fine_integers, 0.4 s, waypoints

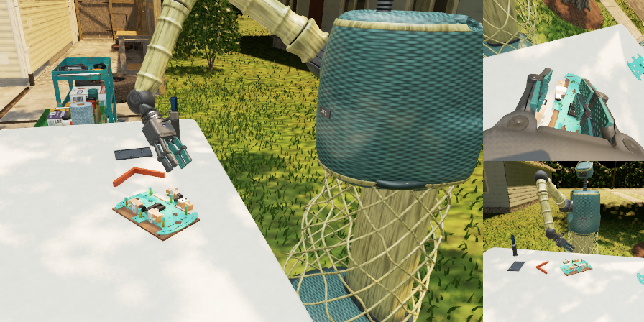R 634 -101 142, -37 62 -69, 76 63 17, 50. Base. Camera 777 937 599, -29 -87 -40, -95 31 3
63433,-10093,14182,-9451,-22240,-6156,5022,0,0,0

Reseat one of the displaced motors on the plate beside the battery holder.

63665,-7396,8109,-8678,-22245,-6809,5022,1,1,2
